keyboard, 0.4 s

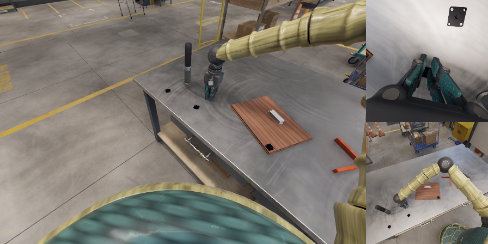R 152 544 645, 0 100 -1, -81 0 58, 13. Camera 564, 0 77 64, 100 0 0

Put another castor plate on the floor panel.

> a1 r5 x9
